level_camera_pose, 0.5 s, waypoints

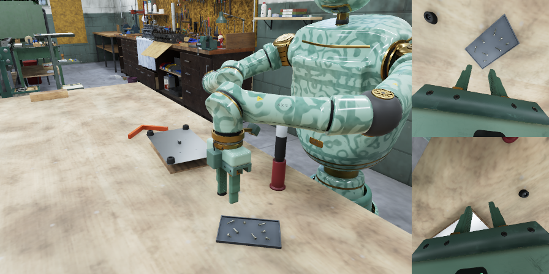R 72 381 919, 0 100 0, -3 0 -100, 38. L 42 380 604, 0 100 0, 48 0 -88, 38. Base. Camera 1251, -1 37 93, 100 2 0
R518595480500600500497500400038 L511595401500600500548500412038 B500500500

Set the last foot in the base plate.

L510595401500600500548499412038 B500531500
